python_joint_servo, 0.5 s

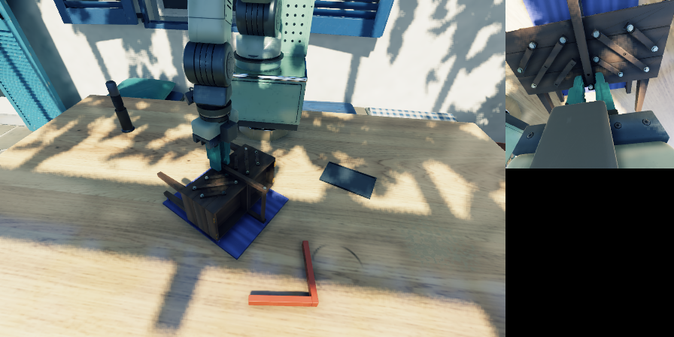R joints 7 36 2 123 -3 20 -65, 392 -73 138, 0 0 -100, 88 -47 0, 20. Camera 816 61 502, -74 -9 -66, -14 99 1
arm.servo_j([0.129, 0.635, 0.027, 2.153, -0.053, 0.355, -1.138])
arm.gripper.move(0.020)

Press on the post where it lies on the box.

arm.servo_j([0.078, 0.605, 0.028, 2.118, -0.045, 0.420, -1.093])
